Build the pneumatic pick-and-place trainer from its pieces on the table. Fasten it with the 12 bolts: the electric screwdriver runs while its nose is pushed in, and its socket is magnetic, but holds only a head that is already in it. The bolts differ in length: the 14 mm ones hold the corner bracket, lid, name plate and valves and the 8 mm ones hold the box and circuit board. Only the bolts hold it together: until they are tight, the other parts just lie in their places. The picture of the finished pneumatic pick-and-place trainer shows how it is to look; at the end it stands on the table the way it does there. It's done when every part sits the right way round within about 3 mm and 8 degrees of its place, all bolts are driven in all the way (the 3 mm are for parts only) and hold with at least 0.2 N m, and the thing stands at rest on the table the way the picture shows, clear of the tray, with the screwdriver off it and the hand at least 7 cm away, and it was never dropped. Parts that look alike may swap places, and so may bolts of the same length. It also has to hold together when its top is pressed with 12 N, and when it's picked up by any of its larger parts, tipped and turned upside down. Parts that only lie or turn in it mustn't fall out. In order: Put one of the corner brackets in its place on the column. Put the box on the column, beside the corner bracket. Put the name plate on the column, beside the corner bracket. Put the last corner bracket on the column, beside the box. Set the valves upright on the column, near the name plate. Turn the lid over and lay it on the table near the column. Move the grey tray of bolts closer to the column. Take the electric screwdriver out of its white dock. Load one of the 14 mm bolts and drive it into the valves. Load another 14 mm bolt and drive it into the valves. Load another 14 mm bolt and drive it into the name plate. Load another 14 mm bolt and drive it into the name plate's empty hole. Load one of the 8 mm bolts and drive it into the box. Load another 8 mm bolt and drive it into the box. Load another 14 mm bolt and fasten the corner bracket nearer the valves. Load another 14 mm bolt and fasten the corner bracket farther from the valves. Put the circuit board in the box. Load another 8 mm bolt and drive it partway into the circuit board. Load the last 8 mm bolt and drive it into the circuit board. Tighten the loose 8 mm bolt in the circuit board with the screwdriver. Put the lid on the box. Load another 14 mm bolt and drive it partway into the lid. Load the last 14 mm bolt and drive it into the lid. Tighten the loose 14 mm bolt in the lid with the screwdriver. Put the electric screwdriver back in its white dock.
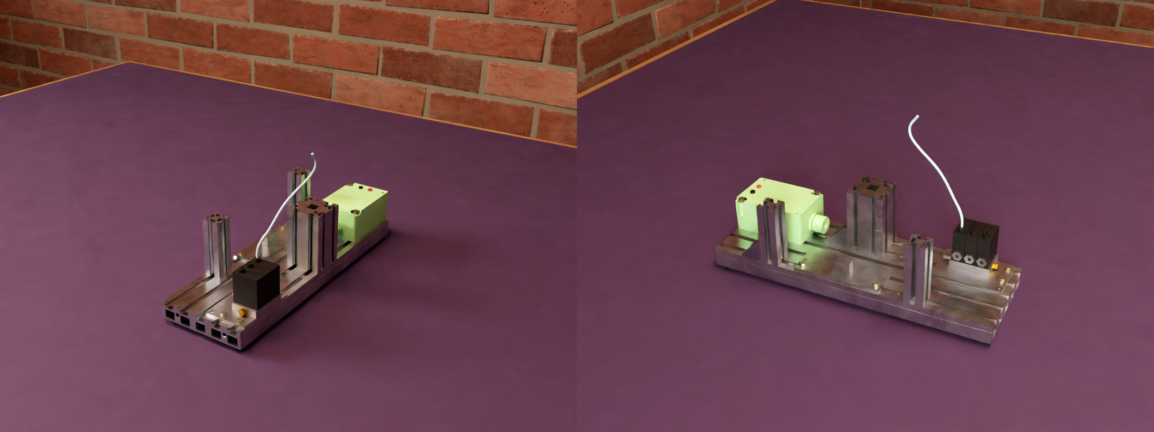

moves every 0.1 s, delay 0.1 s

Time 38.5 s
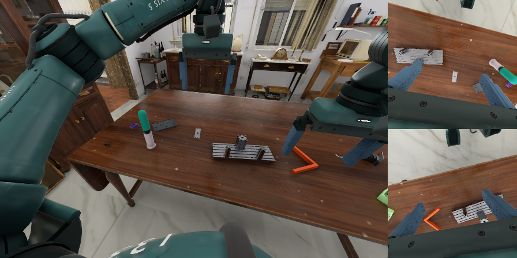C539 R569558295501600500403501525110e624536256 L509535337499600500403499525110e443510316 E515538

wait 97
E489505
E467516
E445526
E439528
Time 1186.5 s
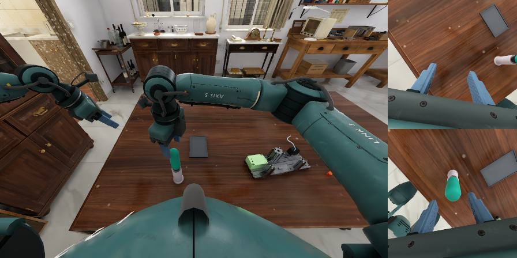C546 R483585311499600500534501594058e558540309 L422582340531590530571499429060e371525257 E500545

hold
hold
hold
hold
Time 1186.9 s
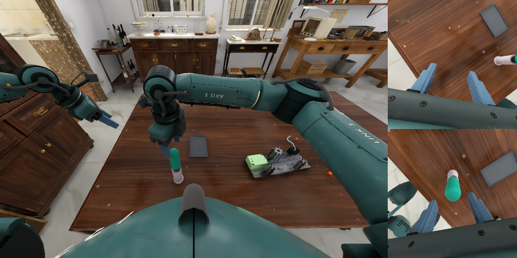C546 R483585311499600500534501594058e558540309 L422582340531590530571499429060e371525257 E500545

done
